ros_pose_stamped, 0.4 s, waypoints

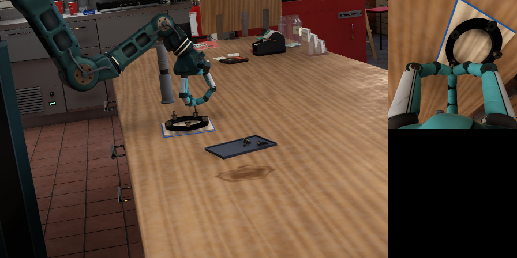R 389 307 812, 0 0 -100, -94 -33 0, 4, tips 0 -11 136, 9 5 136, -8 5 135. Base. Camera 995 -1219 1194, -36 89 -27, 93 35 -11
pose: {position: {x: 0.3890, y: 0.3066, z: 0.8117}, orientation: {x: 0.817, y: -0.577, z: -0.001, w: 0.000}}
gripper: {position: 0.0041}
thumb: {thumb_x: 0.0000, thumb_y: -0.0110, thumb_z: 0.1359}
index: {index_x: 0.0090, index_y: 0.0052, index_z: 0.1362}
middle: {middle_x: -0.0084, middle_y: 0.0048, middle_z: 0.1350}
base: {forward: 0.0000, left: 0.0000, turn_left: 0.000}

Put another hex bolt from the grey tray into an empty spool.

pose: {position: {x: 0.3880, y: 0.3076, z: 0.8092}, orientation: {x: 0.817, y: -0.577, z: -0.001, w: 0.000}}
gripper: {position: 0.0000}
thumb: {thumb_x: 0.0000, thumb_y: -0.0091, thumb_z: 0.1346}
index: {index_x: 0.0060, index_y: 0.0032, index_z: 0.1332}
middle: {middle_x: -0.0064, middle_y: 0.0038, middle_z: 0.1330}
